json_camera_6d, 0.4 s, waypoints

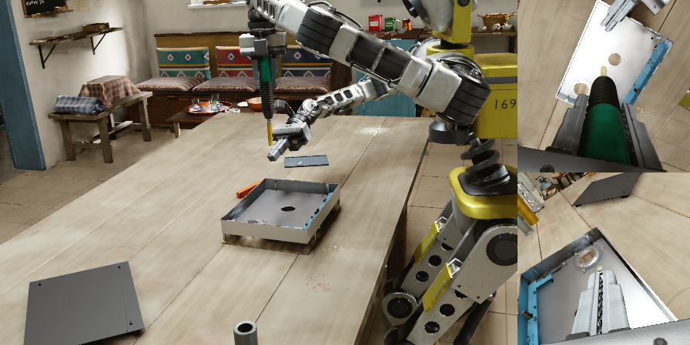R 40 -45 1560, -52 64 -57, -73 2 69, 2. L 19 -221 1411, 8 94 35, 98 -1 -18, 31. Base. Camera 647, -7 -94 -34
{"right": {"position": [0.040, -0.045, 1.560], "rotation": [-0.449, -0.768, -0.456, -0.727, 0.018, 0.686], "gripper": 0.002}, "left": {"position": [0.019, -0.221, 1.411], "rotation": [0.162, -0.353, 0.922, 0.984, -0.015, -0.178], "gripper": 0.031}, "base": [0.000, 0.000, 0.000]}

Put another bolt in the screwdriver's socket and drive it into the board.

{"right": {"position": [0.048, -0.038, 1.532], "rotation": [-0.245, -0.803, -0.543, -0.817, -0.131, 0.562], "gripper": 0.000}, "left": {"position": [0.019, -0.222, 1.411], "rotation": [0.162, -0.353, 0.922, 0.984, -0.014, -0.178], "gripper": 0.000}, "base": [0.000, 0.000, 0.000]}
